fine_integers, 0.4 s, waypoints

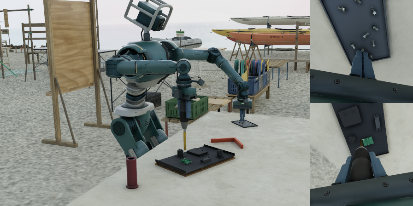R 433 -443 984, 0 1 -100, 89 -45 0, 36. L 492 347 779, -1 6 -100, -97 -25 0, 2. Base. Camera 1062 -1981 1379, -44 88 -20, 90 44 -3
43276,-44260,98423,-26720,-16438,-99,3647,49166,34656,77914,-24545,18992,661,174,0,0,0

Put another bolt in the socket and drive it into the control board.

44093,-32305,99814,-25524,-18257,-66,39,48392,25117,79884,-25876,21778,-3285,0,-1,-15,0
